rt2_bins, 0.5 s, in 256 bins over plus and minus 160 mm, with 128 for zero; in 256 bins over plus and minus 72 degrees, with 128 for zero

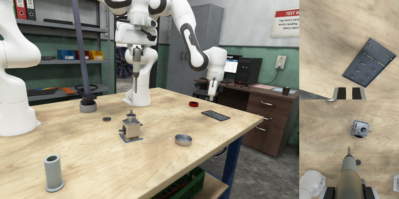R 369 81 366, 0 0 -100, 0 -100 0, 38. L 508 531 126, -1 0 -100, -43 90 0, 9. Camera 1004 -402 389, -71 64 -28, 66 75 5

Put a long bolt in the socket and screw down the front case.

0 124 137 129 128 128 128 255 136 186 120 128 128 134 225
